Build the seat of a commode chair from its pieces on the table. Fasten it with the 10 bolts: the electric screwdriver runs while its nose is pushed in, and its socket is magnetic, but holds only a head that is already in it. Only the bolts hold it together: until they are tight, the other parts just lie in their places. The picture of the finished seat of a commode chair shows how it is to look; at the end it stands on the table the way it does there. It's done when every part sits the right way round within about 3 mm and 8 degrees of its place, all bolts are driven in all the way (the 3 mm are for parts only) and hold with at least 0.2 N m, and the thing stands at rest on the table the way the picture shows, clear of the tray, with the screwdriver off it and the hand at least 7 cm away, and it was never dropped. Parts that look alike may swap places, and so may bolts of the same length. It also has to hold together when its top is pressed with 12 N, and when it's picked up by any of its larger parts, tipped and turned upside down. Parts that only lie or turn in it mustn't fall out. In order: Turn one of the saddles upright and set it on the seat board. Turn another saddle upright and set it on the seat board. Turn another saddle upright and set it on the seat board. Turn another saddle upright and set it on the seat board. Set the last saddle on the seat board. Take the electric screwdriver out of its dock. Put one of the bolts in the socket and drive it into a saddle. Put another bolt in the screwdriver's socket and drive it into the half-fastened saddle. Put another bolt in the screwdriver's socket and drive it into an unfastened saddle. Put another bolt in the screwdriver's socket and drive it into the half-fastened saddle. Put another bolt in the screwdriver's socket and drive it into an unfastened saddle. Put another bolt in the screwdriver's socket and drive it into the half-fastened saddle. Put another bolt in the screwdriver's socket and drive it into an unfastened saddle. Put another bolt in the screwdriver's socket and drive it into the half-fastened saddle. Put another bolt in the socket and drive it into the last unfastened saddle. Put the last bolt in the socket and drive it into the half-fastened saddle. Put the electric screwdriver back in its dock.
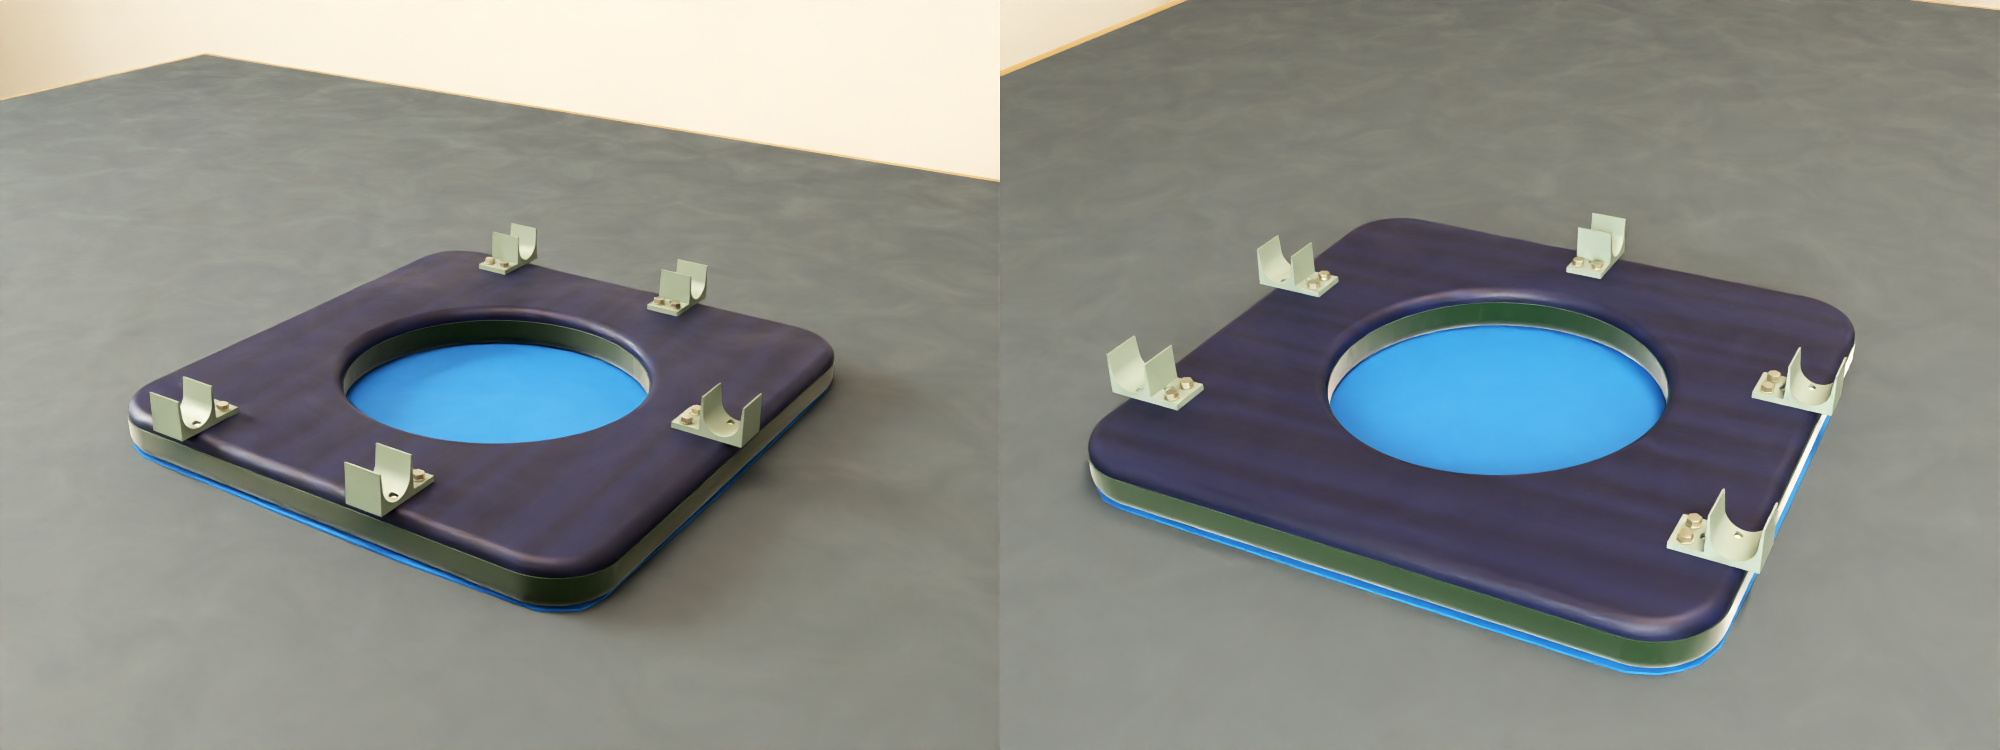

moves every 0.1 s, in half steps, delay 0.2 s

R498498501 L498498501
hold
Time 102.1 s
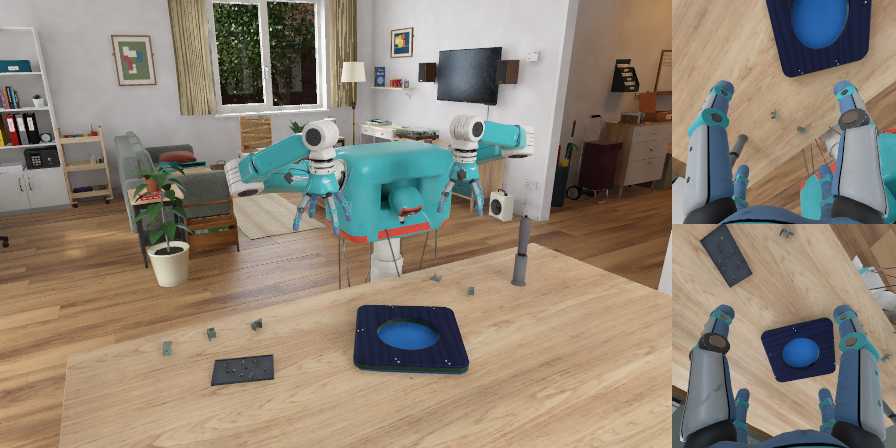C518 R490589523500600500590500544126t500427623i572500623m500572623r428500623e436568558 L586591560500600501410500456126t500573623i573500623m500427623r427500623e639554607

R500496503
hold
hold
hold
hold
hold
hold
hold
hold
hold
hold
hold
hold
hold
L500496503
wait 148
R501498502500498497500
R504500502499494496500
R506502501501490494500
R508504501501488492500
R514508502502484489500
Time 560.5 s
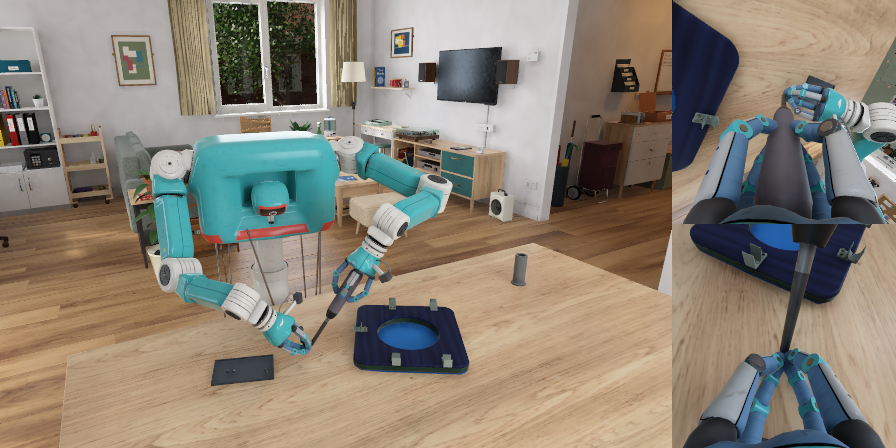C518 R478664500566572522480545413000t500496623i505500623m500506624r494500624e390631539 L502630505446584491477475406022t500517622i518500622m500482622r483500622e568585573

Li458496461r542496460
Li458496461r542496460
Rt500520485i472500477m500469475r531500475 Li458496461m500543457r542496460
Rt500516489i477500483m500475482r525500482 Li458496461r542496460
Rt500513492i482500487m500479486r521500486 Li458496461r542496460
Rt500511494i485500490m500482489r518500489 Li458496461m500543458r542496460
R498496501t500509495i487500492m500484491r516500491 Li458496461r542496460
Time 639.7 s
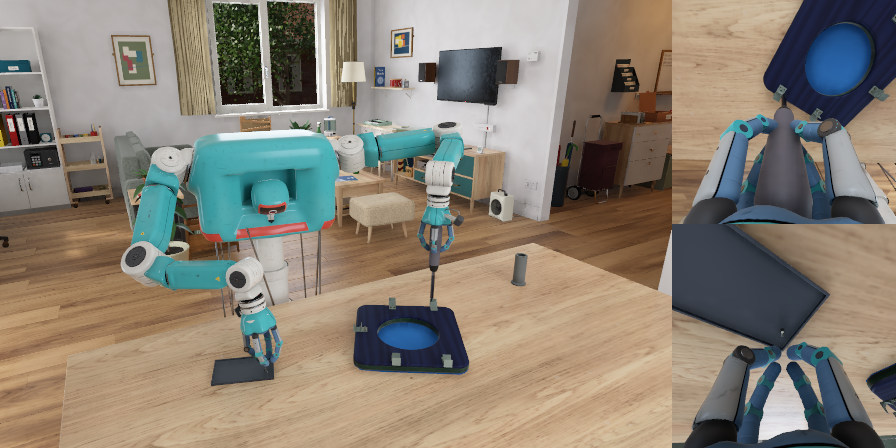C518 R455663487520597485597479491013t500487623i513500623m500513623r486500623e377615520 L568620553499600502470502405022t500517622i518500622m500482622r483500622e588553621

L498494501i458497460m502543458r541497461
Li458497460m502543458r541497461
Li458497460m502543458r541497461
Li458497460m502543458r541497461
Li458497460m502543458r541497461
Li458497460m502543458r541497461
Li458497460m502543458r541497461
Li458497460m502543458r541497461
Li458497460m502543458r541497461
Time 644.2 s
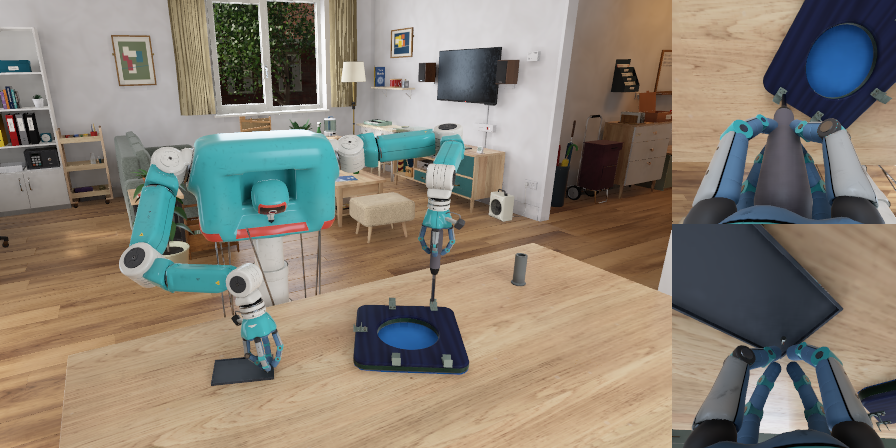C518 R456668488523595480597478507013t500487623i513500623m500513623r486500623e375616522 L568622552499600502470502405022t500517622i518500622m500482622r483500622e588554620

L500502503i458497460m502543458r541497461
L500502503i458497460m502543458r541497461
Rt500499501 L500502500i458497460m502543458r541497461
Li458497460m502543458r541497461
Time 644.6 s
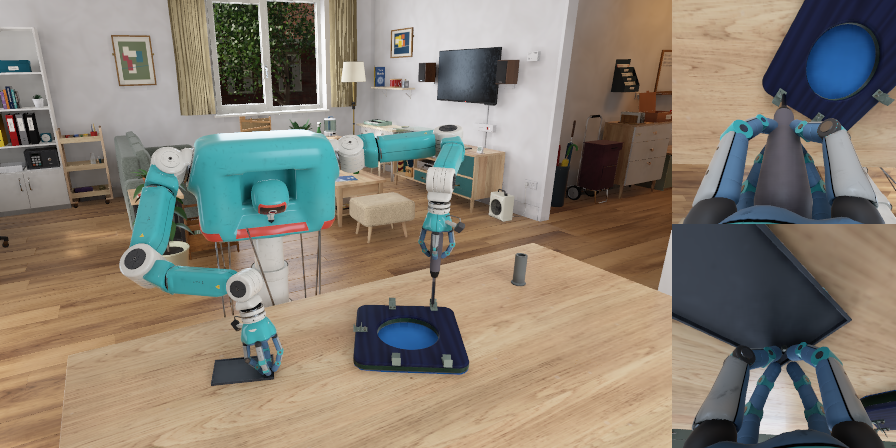C518 R455671488523595479597478508013t500487623i513500623m500513623r486500623e375617522 L568625552499600502470502405022t500517622i518500622m500482622r483500622e588555620

L500496500i458497460m502543458r541497461
Li458497460m502543458r541497461
L497496502i458497460m502543458r541497461
L495496504i458497460m502543458r541497461
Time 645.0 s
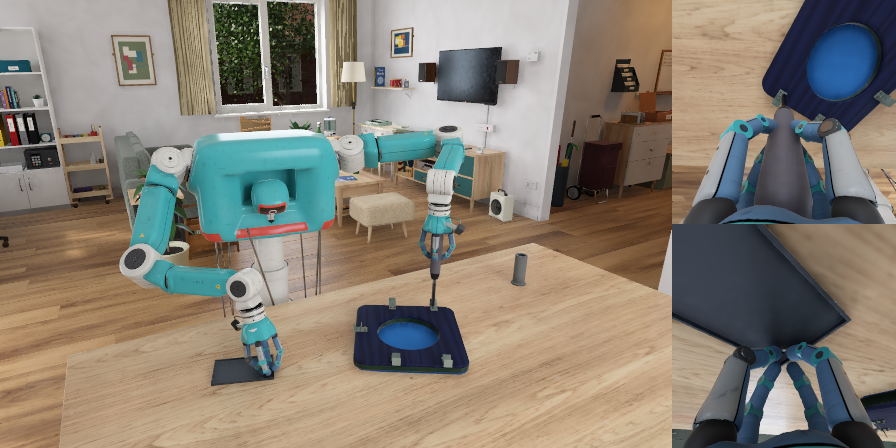C518 R455671488523595479597478508013t500487623i513500623m500513623r486500623e375617522 L568626552499600502470501405022t500517622i518500622m500482622r483500622e588556620

Rt500498501 Li458497460m502543458r541497461
Li458497460m502543458r541497461
L504496502i458497460m502543458r541497461
Li458497460m502543458r541497461
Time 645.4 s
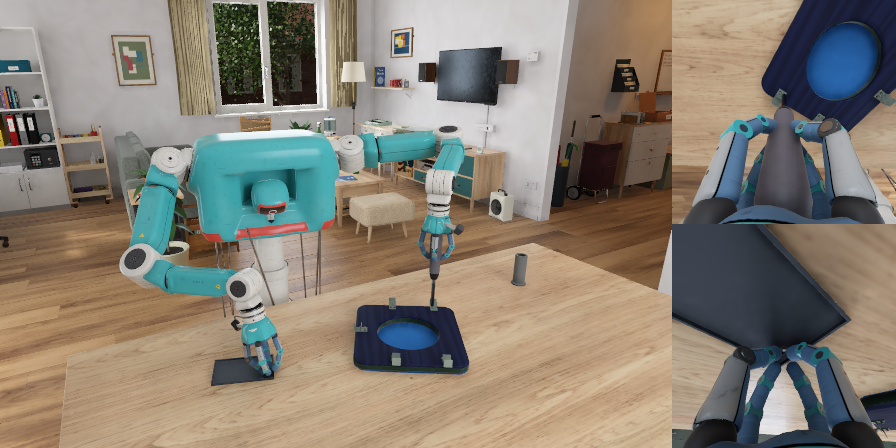C518 R455671488523595479597478508013t500487623i513500623m500513623r486500623e375617522 L568626552499600502470501405022t500517622i518500622m500482622r483500622e588556620

Li458497460m502543458r541497461
L498494501i458497460m502543458r541497461
L497494500i458497460m502543458r541497461
Li458497460m502543458r541497461
Rt500497501 L499496498i458497460m502543458r541497461
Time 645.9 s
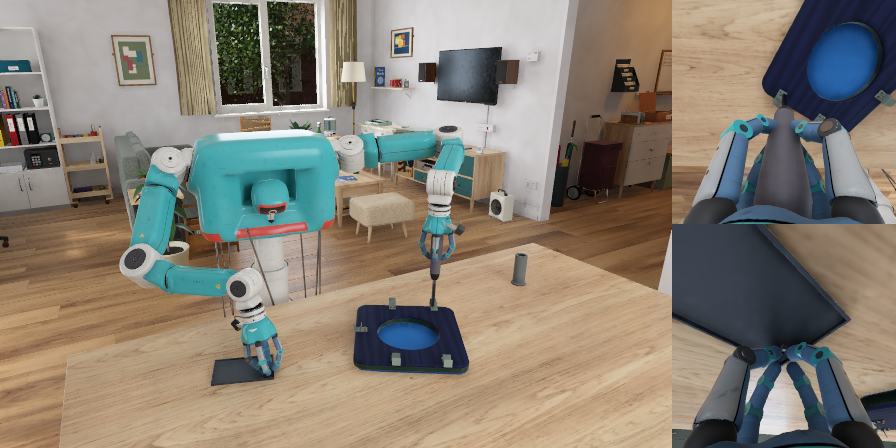C518 R455671488523595479597478508013t500487623i513500623m500513623r486500623e375617522 L568626552499600502470501405022t500517622i518500622m500482622r483500622e588556620

L500496500i458497460m502543458r541497461
L500494503i458497460m502543458r541497461
L498494504i458497460m502543458r541497461
Li458497460m502543458r541497461
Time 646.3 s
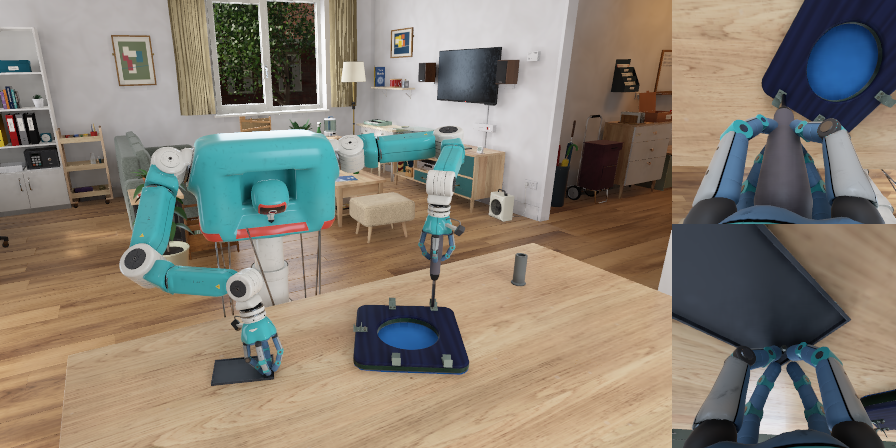C518 R456671488523595480597478508013t500487623i513500623m500513623r486500623e375617522 L568626552499600502470502405022t500517622i518500622m500482622r483500622e588556620

Li458497460m502543458r541497461
Li458497460m502543458r541497461
Li458497460m502543458r541497461
Li458497460m502543458r541497461
Rt500502501i497500500m500496500r504500500 Li458497460m502543458r541497461
Rt500504500i495500500m500495500r505500500 Li458497460m502543458r541497461
Rt500505500m500494500r505500500 Li458497460m502543458r541497461
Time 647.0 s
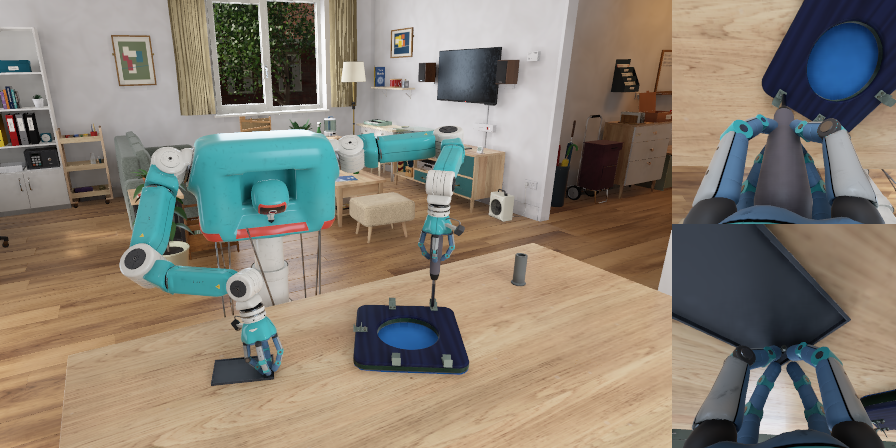C518 R456671488523595480597478508013t500487623i513500623m500513623r486500623e375617522 L568626552499600502470501405022t500517622i518500622m500482622r483500622e588556620

Rt500505500i495500500m500494500r506500500 Li458497460m502543458r541497461
Rt500505500i495500500m500494500r506500500 Li458498460m502543458r541497461
Rt500505500i495500500m500494499r506500499 Li458498460m502543458r541497461
Rt500502499i497500499m500496498r504500498 Li458498460m502543458r541497461
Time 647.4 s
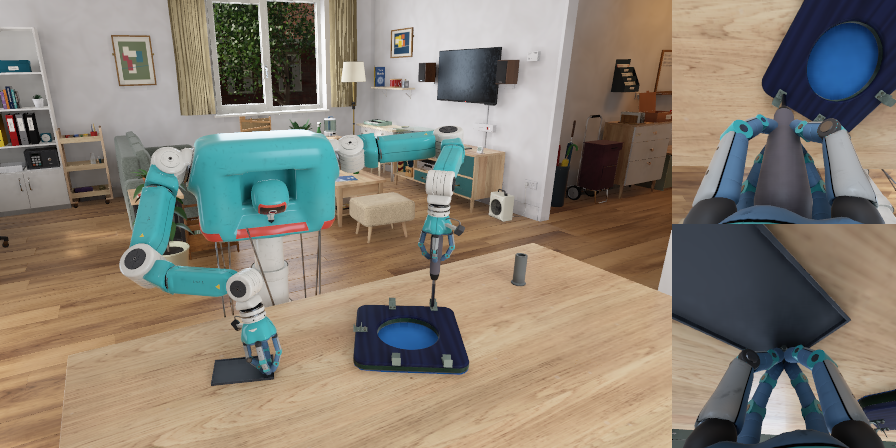C518 R456671488523595480597478508003t500492624i509500624m500508624r491500624e375617522 L568626552499600502470501405022t500517622i518500622m500482622r483500622e588556620

Rt500507496i491500495m500489494r510500494 Li458498460m502543458r541497461
R497498500t500510494i486500492m500485492r515500492 Lt501469476i458498460m502543458r541497461
R492498506i487500493 Lt501469476i458498460m502543458r541497461
R486498511 Lt501469476i458498460m502543458r541497461
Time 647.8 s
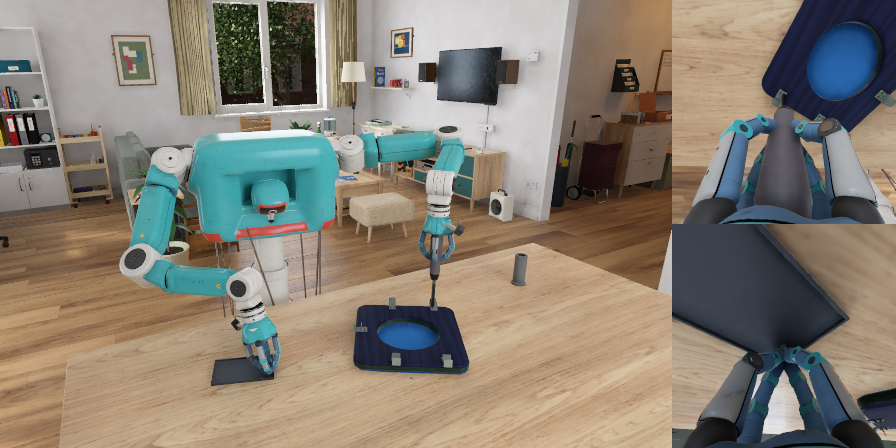C518 R456671488523595480597478508001t500493624i508500624m500507624r493500624e375617522 L568626552499600502470501405022t500517622i518500622m500482622r483500622e588556620

R487496512504500505500t500508496 Lt501469476i458498460m502543458r541497461
R488496511508500511500 Lt501469476i458498460m502543458r541497461
R493496508512500513500 Lt501469476i458498460m502543458r541497461
R497496502512500513500 Lt501469476i458498460m502543458r541497461
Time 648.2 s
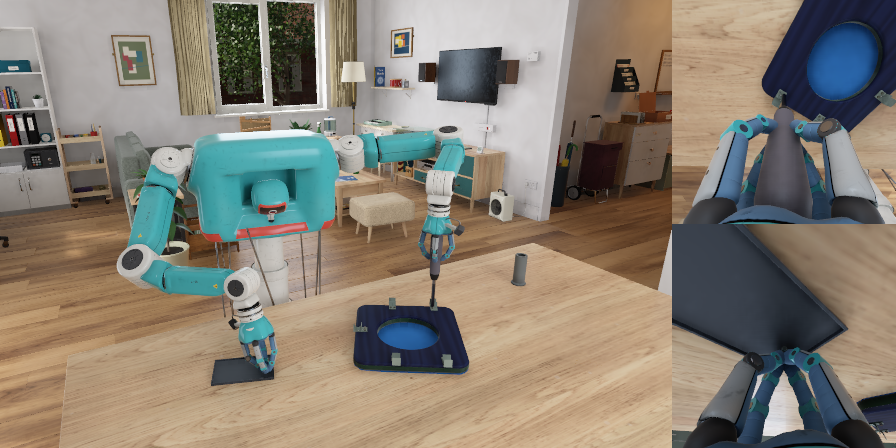C518 R453671490522596481598480508000t500494623i506500623m500506624r493500624e373617523 L568626552499600502470502405022t500517622i518500622m500482622r483500622e588556620

R500498500512500513500 Lt501469476i458498460m502543458r541497462
R501498502513500515500 Lt501469476i458498460m502543458r541497462
R500498500511500514500 Lt501469476i458498460m502543458r541497461
R500498500510500513500 Lt501469476i458498460m502543458r541497461
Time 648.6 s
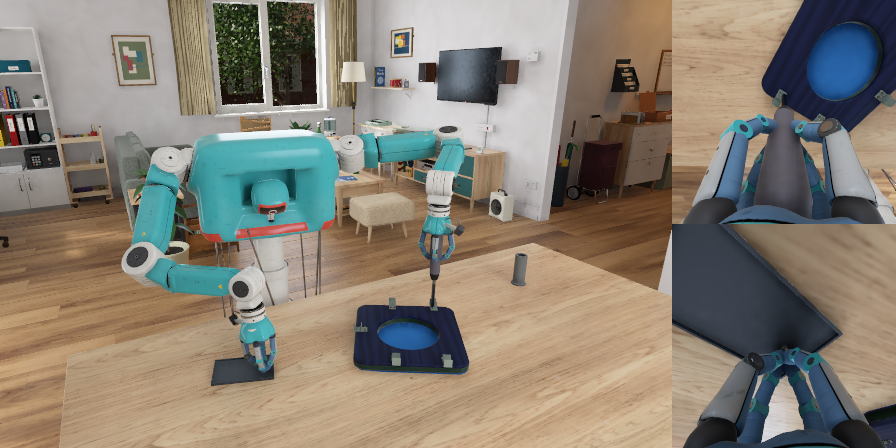C518 R452671490512599490599489507000t500495623i506500623m500506624r493500624e378615521 L568626552499600502470501405022t500517622i518500622m500482622r483500622e588556620

R500498500510500510500 Lt501469476i458498460m502543458r541497461
R500498500509500508500 Lt501469476i458498460m502543458r541497462
R500498503t500504497i493500495m500491494r509500494 Lt501469476i458498460m502543458r541497462
Rt500498499i501500498m500499497r501500497 Lt501469476i458498460m502543458r541497461
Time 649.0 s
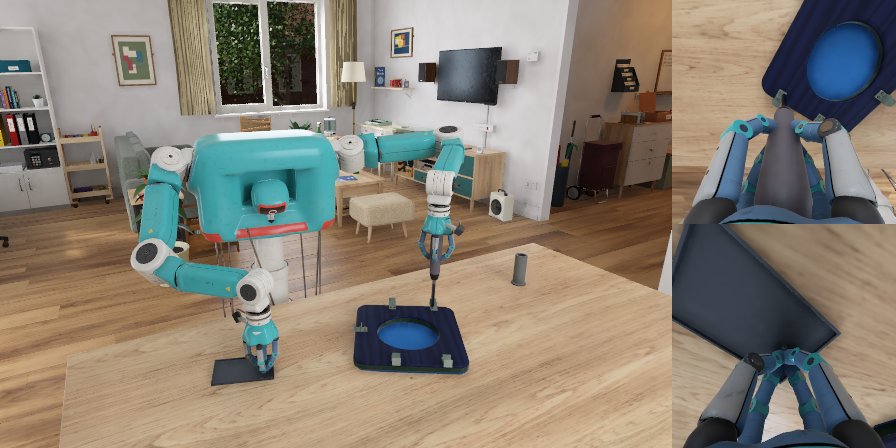C518 R452671490502600498600498506000t500495623i506500623m500506624r493500624e384612519 L568626552499600502470501405022t500517622i518500622m500482622r483500622e588556620

Rt500493500i507500500m500506499r494500499 Lt501469476i458498460m502543458r541497461
R498498501t500493500i507500500m500507499r494500499 Lt501469476i458498460m502543458r541497461
Rr495500500 Lt501469476i458498460m502543458r541497462
Rt500497500 Lt501469476i458498460m502543458r541497462
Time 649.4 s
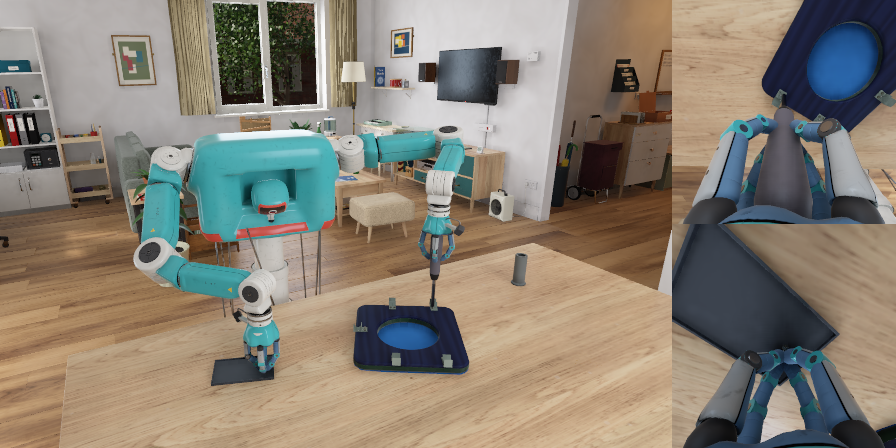C518 R452671491500600500600500506003t500492623i508500623m500508623r491500623e386612519 L568626552499600502470502405022t500517622i518500622m500482622r483500622e588556620

Lt501469476i458498460m502543458r541497461
Lt501469476i458498460m502543458r541497461
Rr499500500 Lt501469476i458498460m502543458r541497461
Lt501469476i458498460m502543458r541497462
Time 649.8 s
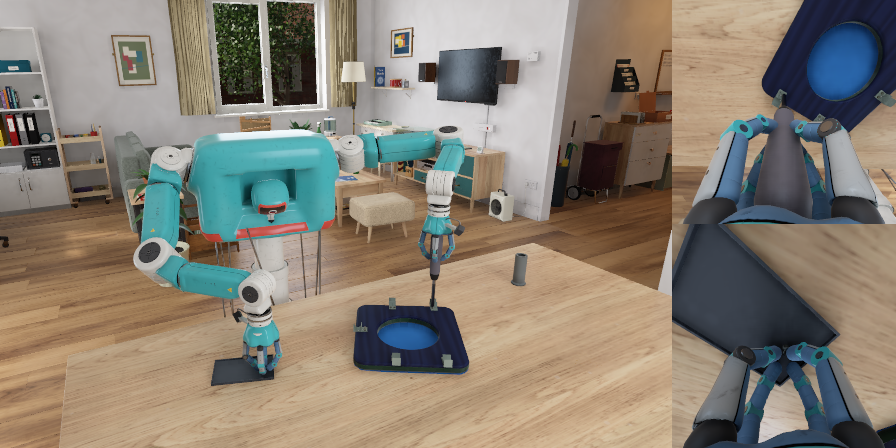C518 R452672491500600500600500506013t500487623i513500623m500513623r487500623e386612519 L568626552499600502470502405022t500517622i518500622m500482622r483500622e588556620

Lt501469476i458498460m502543458r541497462
Lt501469476i458498460m502543458r541497462
Lt501469476i458498460m502543458r541497461
Lt501469476i458498460m502543458r541497461
R500492500 Lt501469476i458498460m502543458r541497461
R498474501 L500496503t501469476i458498460m502543458r541497462
R498458501500504500500 L500498503t501469476i458498460m502543458r541497462
R497462502500518500500 L498500501t501469476i458498460m502543458r541497462
R494474505500526500500 L498500501t501469476i458498460m502543458r541497461
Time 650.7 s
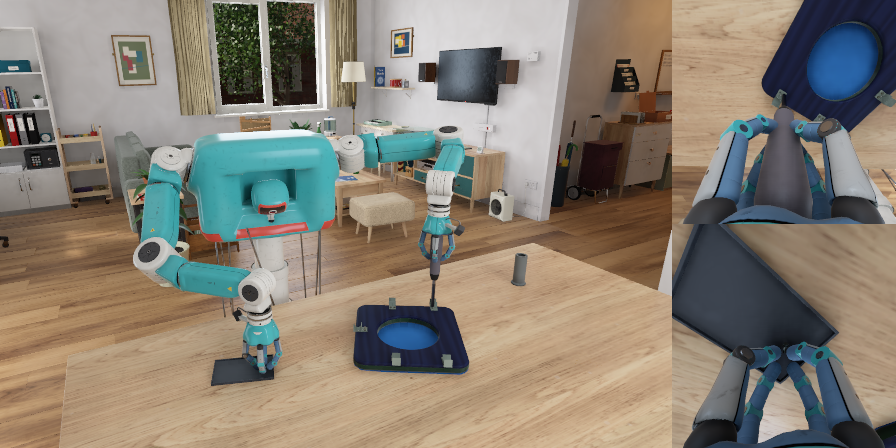C518 R452669490500600500600500506014t500486623i514500623m500514623r486500623e385611518 L568626552499600502470501405022t500517622i518500622m500482622r483500622e588556620

R495486504500518500500 L500500500t501469476i458498460m502543458r541497461
Lt501469476i458498460m502543458r541497462
L500500503t501469476i458498460m502543458r541497462
Lt501469476i458498460m502543458r541497462
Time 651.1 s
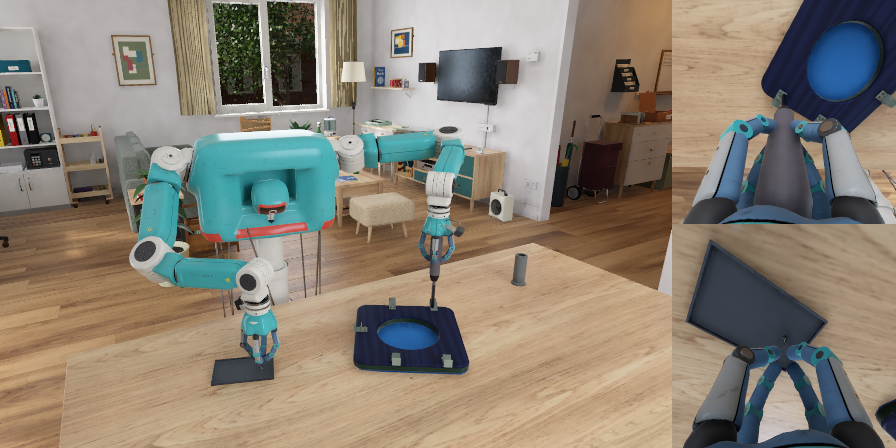C518 R451664491500600500600500493014t500486623i514500623m500514623r486500623e384611518 L568627552499600502470501405022t500517622i518500622m500482622r483500622e588557620

Lt501469476i458498460m502543458r541497462
Lt501469476i458498460m502543458r541497462
Lt501469476i458498460m502543458r541497462
Lt501469476i458498460m502543458r541497462
Lt501469476i458498460m502543458r541497462
Lt501469476i458498460m502543458r541497462
Lt501469476i458498460m502543458r541497462
Lt501469476i458498460m502543458r541497462
R498496501 Lt501469476i458498460m502543458r541497462
Lt501469476i458498460m502543458r541497462
Lt501469476i458498460m502543458r541497462
Lt501469476i458498460m502543458r541497462
Lt501469476i458498460m502543458r541497462
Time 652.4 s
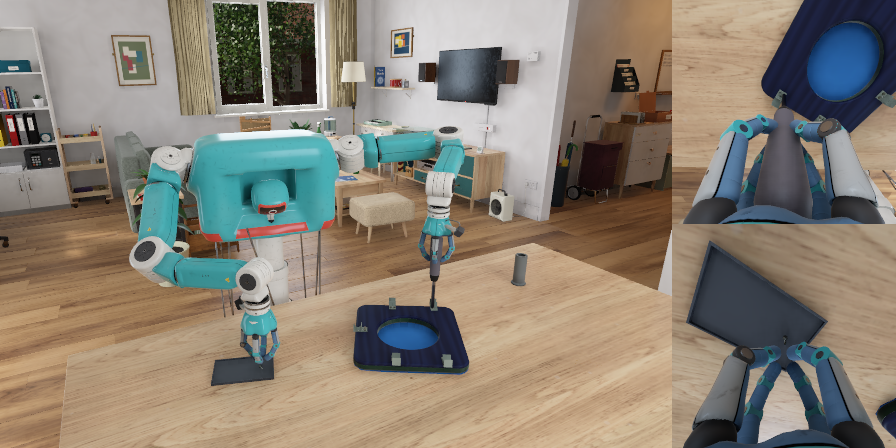C518 R451664491500600500600500492014t500486623i514500623m500514623r486500623e384611518 L568627552499600502470501405022t500517622i518500622m500482622r483500622e588557620

Lt501469476i458498460m502543458r541497462
Lt501469476i458498460m502543458r541497462
Lt501469476i458498460m502543458r541497462
Lt501469476i458498460m502543458r541497461
Lt501469476i458498460m502543458r541497461
Lt501469476i458498460m502543458r541497462
Lt501469476i458498460m502543458r541497462
Lt501469476i458498460m502543458r541497462
Lt501469476i458498460m502543458r541497462
Lt501469476i458498460m502543458r541497462
R501506502500504500500 L500502500t501469476i458498460m502543458r541497462
R503518500500506500500 L500504500t501469476i458498460m502543458r541497462
R503524500500506500500 L501504502t501469476i458498460m502543458r541497461
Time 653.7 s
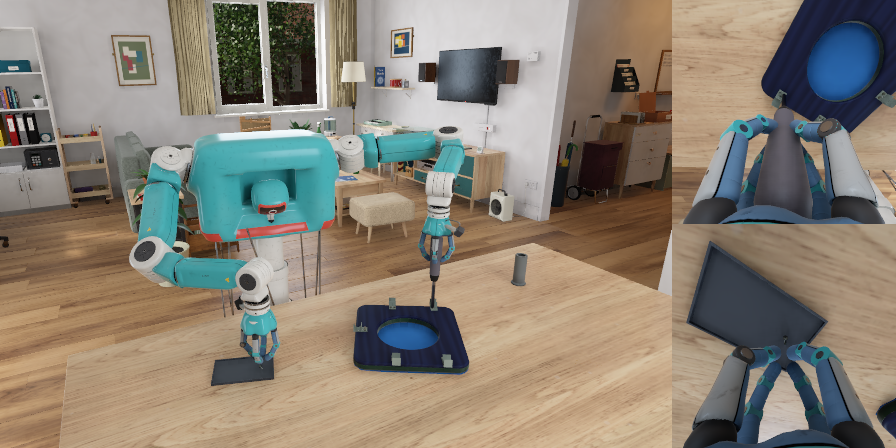C518 R451665491500600500600500491014t500486623i514500623m500514623r486500623e384611518 L568627552499600502470501405022t500517622i518500622m500482622r483500622e588557619

R501522502498506501500 L502506503t501469476i458498460m502543458r541497461
R500518500 L501506504t501469476i458498460m502543458r541497462
R501514502500502500500 L498506504t501469476i458498460m502543458r541497462
R501506502 Lt501469476i458498460m502543458r541497462
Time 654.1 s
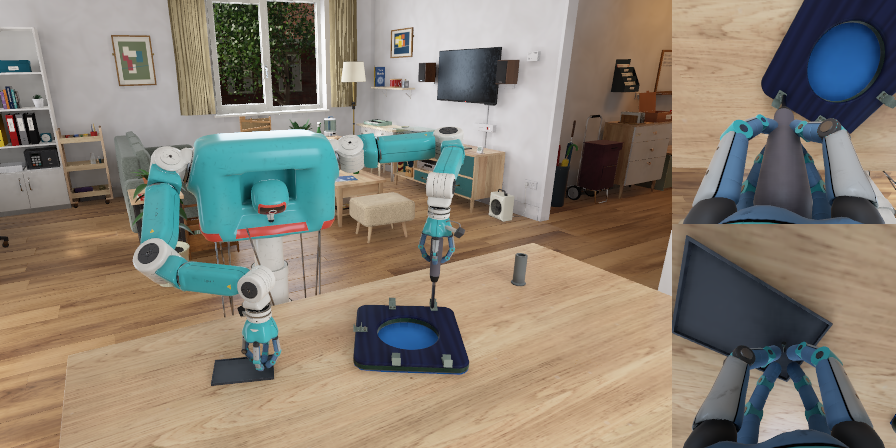C518 R452670491500600500599500487014t500486623i514500623m500514623r486500623e385612519 L568628552499600502470501405022t500517622i518500622m500482622r483500622e588557619

L498506501t501469476i458498460m502543458r541497462
Lt501469476i458498460m502543458r541497462e499498496
Lt501469476i458498460m502543458r541497462
Li458498460m502543458r541497462
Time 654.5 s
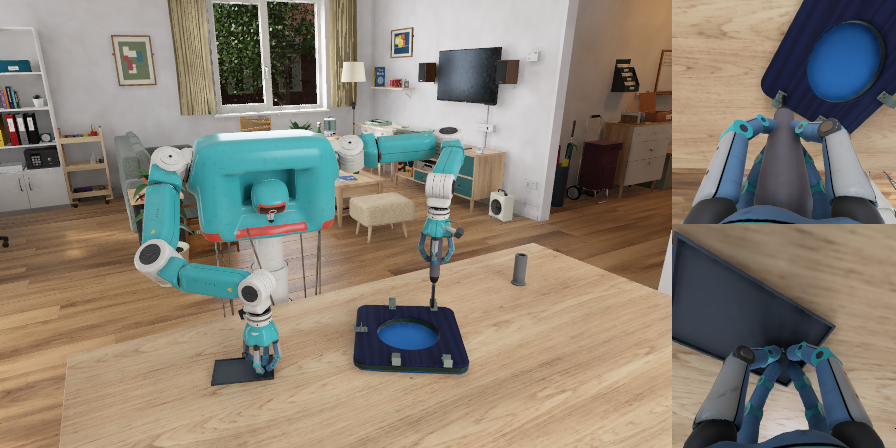C518 R452671491500600500599500487014t500486623i514500623m500514623r486500623e386613520 L568628552499600502470501405022t500517622i518500622m500482622r483500622e588557619

L501506502t501469476i458498460m502543458r541497461
Lt501469476i458498460m502543458r541497461
Li458498460m502543458r541497462
Li458498460m502543458r541497462
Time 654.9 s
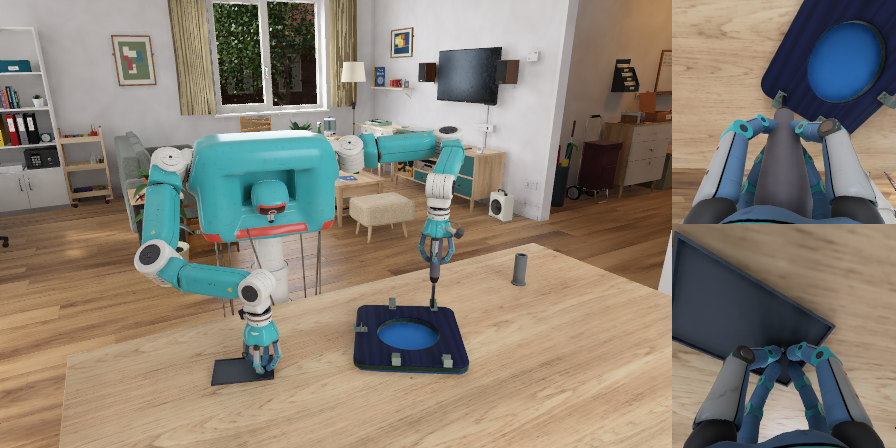C518 R452671491500600500599500487014t500486623i514500623m500514623r486500623e386613520 L568628552499600502470502405022t500517622i518500622m500482622r483500622e588557619

L500506503i458498460m502543458r541497462
Lt501469476i458498460m502543458r541497461
Li458498460m502543458r541497461
L500506503t501469476i458498460m502543458r541497462
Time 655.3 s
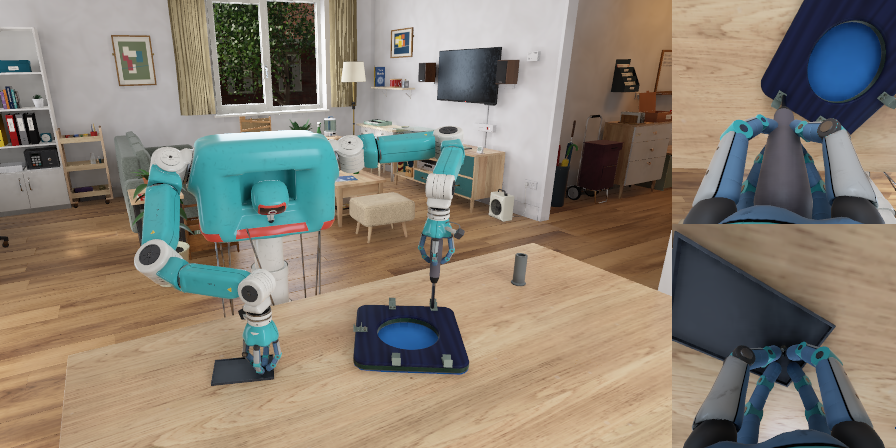C518 R452671491500600500599500487014t500486623i514500623m500514623r486500623e386613520 L568629552499600502470502405022t500517622i518500622m500482622r483500622e588557619

Lt501469476i458498460m502543458r541497462
Lt501469476i458498460m502543458r541497462
Lt501469476i458498460m502543458r541497461
L500506503t501469476i458498460m502543458r541497461
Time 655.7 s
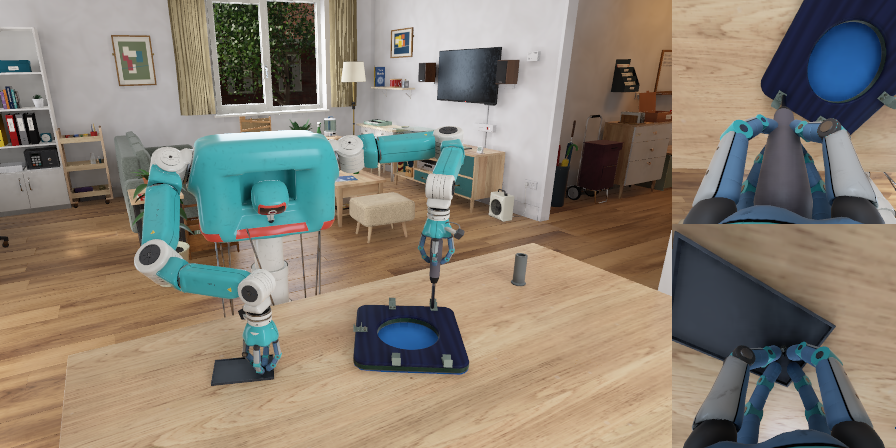C518 R452671491500600500599500487014t500486623i514500623m500514623r486500623e386613520 L568629552499600502470501405022t500517622i518500622m500482622r483500622e588557619

Lt501469476i458498460m502543458r541497462
Lt501469476i458498460m502543458r541497462
Lt501469476i458498460m502543458r541498462
L500506503t501469476i458498460m502543458r541498461
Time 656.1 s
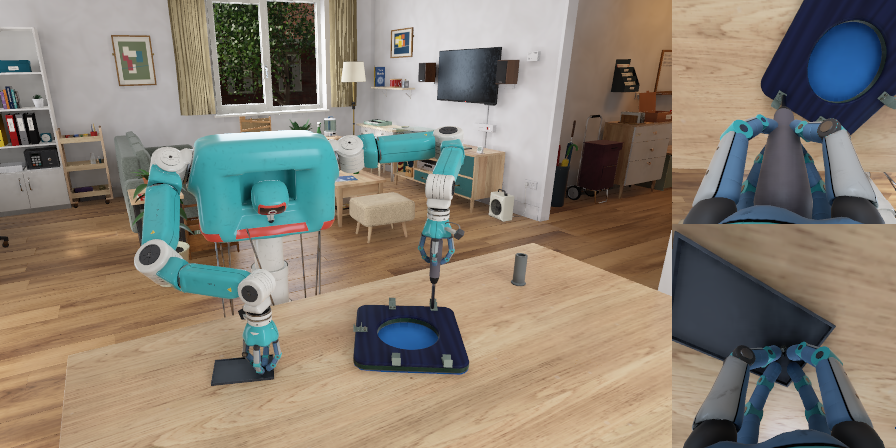C518 R452671491500600500599500487014t500486623i514500623m500514623r486500623e386613520 L568629552499600502470501405022t500517622i518500622m500482622r483500622e588557619

Lt501469476i458498460m502543458r541498461
Lt501469476i458498460m502543458r541498462
Lt501469476i458498460m502543458r541498462
Lt501469476i458498460m502543458r541498462
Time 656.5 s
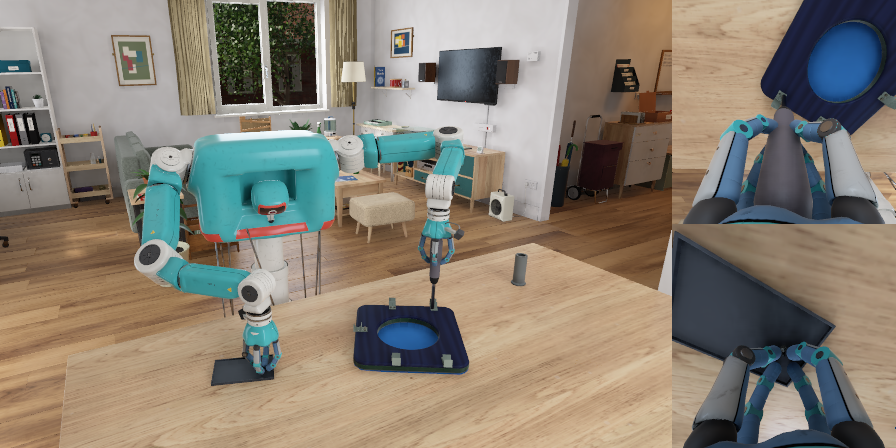C518 R452671491500600500599500487014t500486623i514500623m500514623r486500623e386613520 L568629552499600502470501405022t500517622i518500622m500482622r483500622e588557619

L500506503t501469476i458498460m502543458r541498461
Lt501469476i458498460m502543458r541498461
Lt501469476i458498460m502543458r541498461
Lt501469476i458498460m502543458r541498462
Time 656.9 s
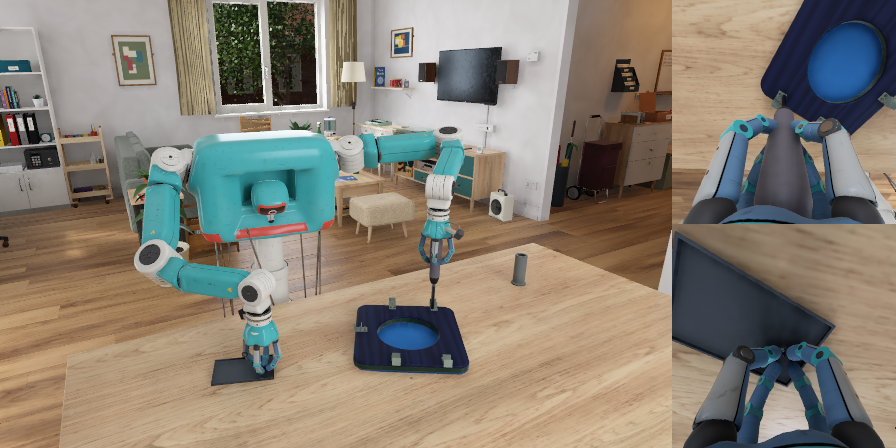C518 R452671491500600500599500487014t500486623i514500623m500514623r486500623e386613520 L568629552499600502471501404022t500517622i518500622m500482622r483500622e588557619

Lt501469476i457498460m502543458r541498462
Lt501469476i457498460m502543458r541498461
Lt501469476i458498460m502543458r541498461
Lt501469476i458498460m502543458r541498462
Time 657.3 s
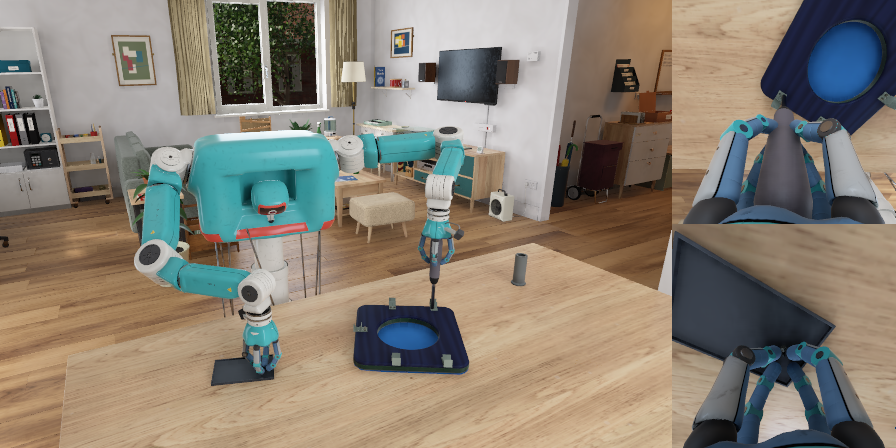C518 R452671491500600500599500487014t500486623i514500623m500514623r486500623e386613520 L568629552499600502470501405022t500517622i518500622m500482622r483500622e588557619

Lt501469476i458498460m502543458r541498462
Rt500505500i495500500m500496500r505500500 Lt501469476i457498460m502543458r541498461
Lt501469476i458498460m502543458r541498461
Rt500505500i495500500m500495500r505500500 Lt501469476i458498460m502543458r541498461
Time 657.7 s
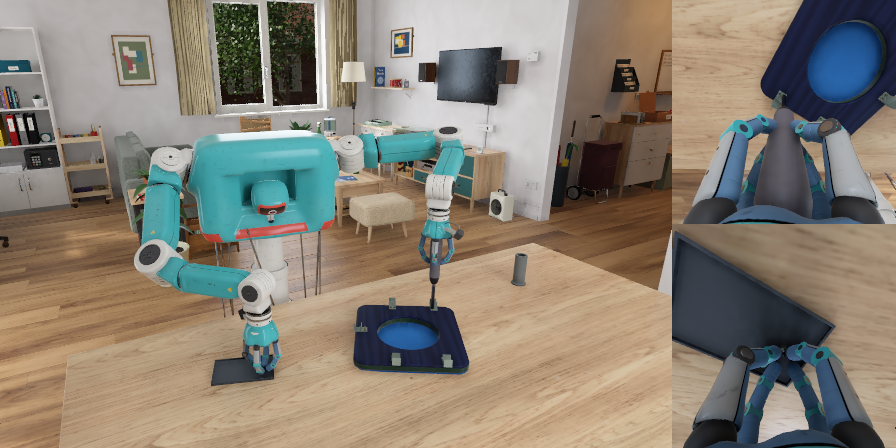C518 R452671491500600500599500487014t500486623i513500623m500514623r486500623e386613520 L568629552499600502470501405022t500517622i518500622m500482622r483500622e588557619

Rt500505500i495500500m500495500r505500500 Lt501469476i458498460m502543458r541498462
Rt500505500i495500500m500495500r505500500 Lt501469476i457498460m502543458r541498462
Rt500505500i494500500m500495500r506500500 Lt501469476i457498460m502543458r541498461
Rm500494499 Lt501469476i458498460m502543458r541498461
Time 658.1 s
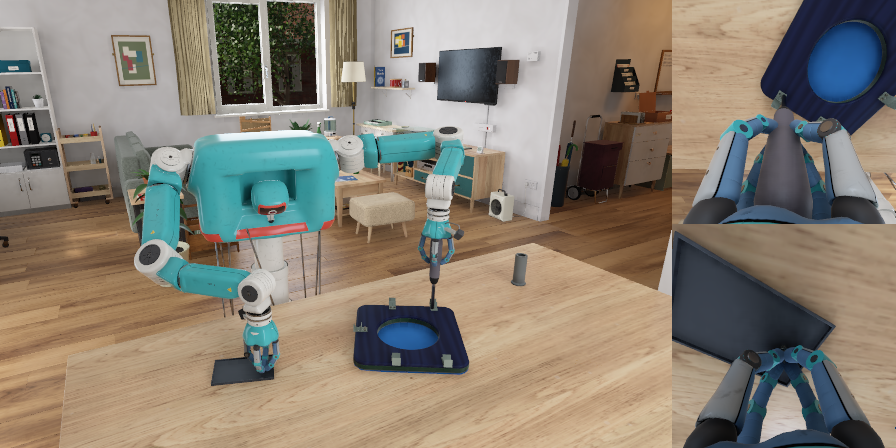C518 R452671491500600500599500487003t500492624i509500624m500509623r491500624e386613520 L568629552499600502470501405022t500517622i518500622m500482622r483500622e588557619

Rt500508495i488500493m500488493r513500493 Lt501469476i458498460m502543458r541498462
Rt500518489i476500483m500476484r525500483 Lt501469476i457498460m502543458r541498462
Rt500524482i467500472m500467472r534500471 Lt501469476i457498460m502543458r541498461
Lt501469476i458498460m502543458r541498461
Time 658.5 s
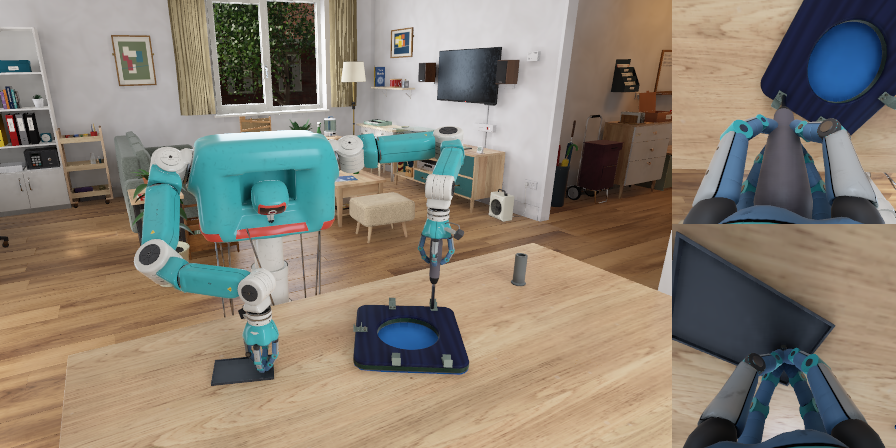C518 R452671491500600500599500487000t500495624i505500624m500507624r493500625e386613520 L568629552499600502470501405022t500517622i518500622m500482622r483500622e588557619

Lt501469476i458498460m502543458r541498462
Lt501469476i457498460m502543458r541498462
R500492500 L501500502t501469476i457498460m502543458r541498461
R498482501 L501490502t501469476i458498460m502543458r541498461
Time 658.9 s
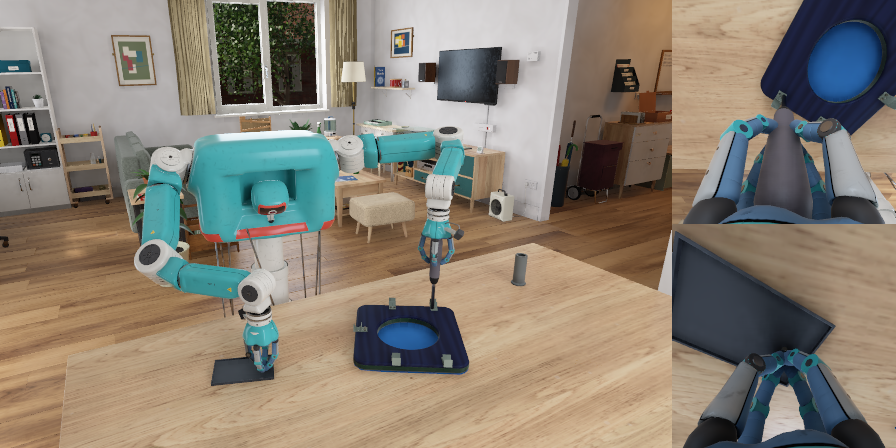C518 R452671491500600500599500487000t500496623i504500623m500506623r494500624e386613520 L568629552499600502470501405022t500517622i518500622m500482622r483500622e588557619

R500472500 L500476503t501469476i458498460m502543458r541498462
R500466500m500468474 L500464503t501469476i457498460m502543458r541498462
R498466501 L498454501t501469476i457498460m502543458r541498461
R498470501 L498456501t501469476i457498460m502543458r541498461
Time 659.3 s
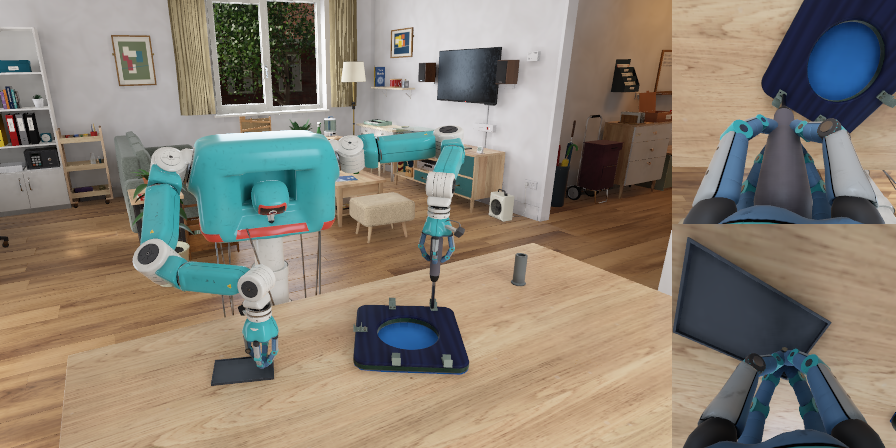C518 R452668491500600500599500487000t500496623i504500623m500506623r494500624e385613519 L568626552499600502470502405022t500517622i518500622m500482622r483500622e588556619

R500478500 L500460500t501469476i457498460m502543458r541498461
L500466500t501469476i457498460m502543458r541498462
L498476501t501469476i457498460m502543458r541498462
L500486503t501469476i457498460m502543458r541498461
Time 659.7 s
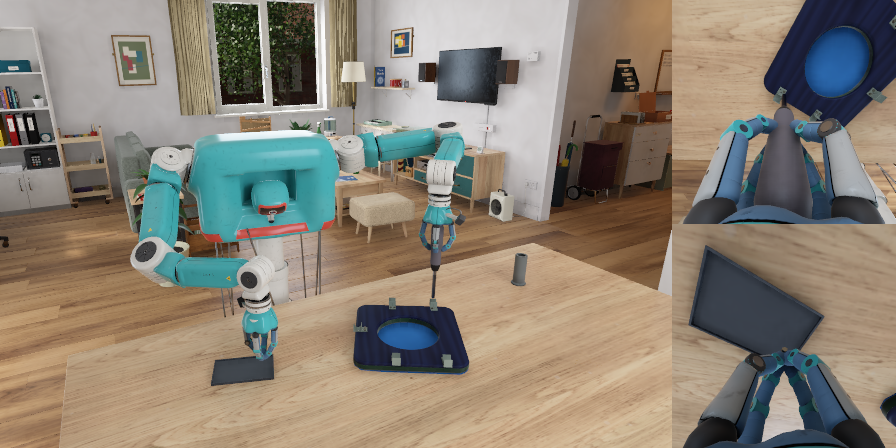C518 R452663491500600500599500487000t500496623i504500623m500506624r494500624e385611518 L568618552499600502470501405022t500517622i518500622m500482622r483500622e588552621

Lt501469476i457498460m502543458r541498461
Lt501469476i457498460m502543458r541498461
Lt501469476i457498460m502543458r541498462
Lt501469476i457498460m502543458r541498462
Lt501469476i457498460m502543458r541498461
Lt501469476i457498460m502543458r541498461
Lt501469476i457498460m502543458r541498461
Lt501469476i457498460m502543458r541498462
Lt501469476i457498460m502543458r541498462
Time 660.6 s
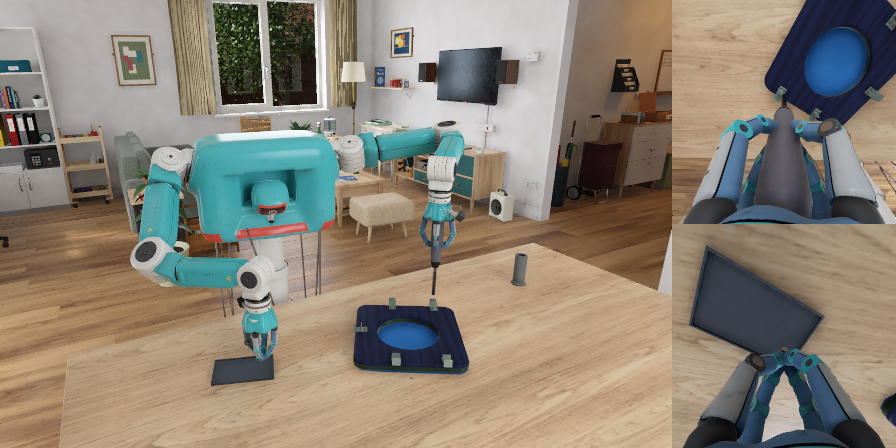C518 R452663491500600500599500487000t500496623i504500623m500506624r494500624e385611518 L568617552499600502470502405022t500517622i518500622m500482622r483500622e588552621

Lt501469476i457498460m502543458r541498461
Lt501469476i457498460m502543458r541498461
Lt501469476i457498460m502543458r541498461
Lt501469476i457498460m502543458r541498462
R505496504502512496500 Lt501469476i457498460m502543458r541498462
R513496508506532488500 Lt501469476i457498460m502543458r541498461
R520498510509548481500 Lt501469476i457498460m502543458r541498461
R526498511512558479500 Lt501469476i457498460m502543458r541498461
R528498511518562477500 Lt501469476i457498460m502543458r541498462
